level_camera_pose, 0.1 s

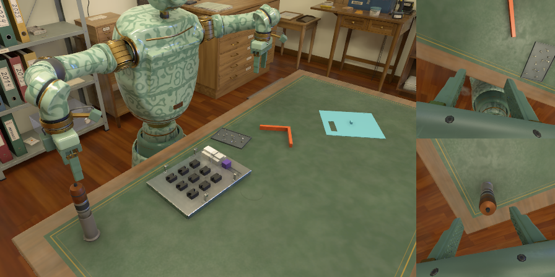R -347 517 626, 0 100 0, 62 0 -79, 72. L 218 527 1303, 0 100 -1, -53 -1 -84, 60. Base. Camera 775, 0 57 82, 100 1 0
R413629407500600500562500421072 L555632576500600499447499416060 B500500500

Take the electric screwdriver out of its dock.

R412629405500600499562500422072 L556631577500600500447500415060
